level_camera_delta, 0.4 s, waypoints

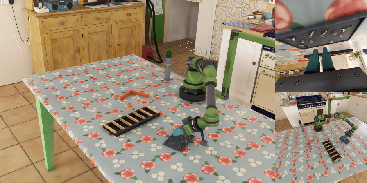R 201 777 1171, -59 64 50, -64 0 -77, 13. Camera 814, 1 43 90, 100 -2 0

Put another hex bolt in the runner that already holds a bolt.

R504487512496467493500
